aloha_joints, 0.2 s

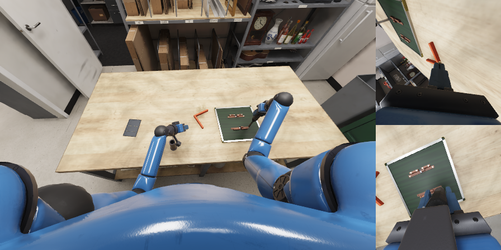R joints 33 23 97 8 -101 -20, 550 -482 178, 33 -6 -94, -17 -99 0, 37. L joints -16 -2 104 30 -61 12, 520 -15 103, 48 -59 -65, 17 79 -59, 2. Torso joints 678. Base. Camera 99 -4 829, 52 -3 -86, -6 -100 0
[-0.288, -0.027, 1.807, 0.517, -1.066, 0.206, 0.02, 0.571, 0.401, 1.690, 0.139, -1.770, -0.354, 0.40, 0.678, 0.000, 0.000, 0.000]

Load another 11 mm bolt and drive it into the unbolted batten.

[-0.356, 0.007, 1.719, 0.588, -0.997, 0.444, 0.00, 0.567, 0.397, 1.698, 0.137, -1.768, -0.351, 0.29, 0.678, 0.000, 0.000, 0.000]
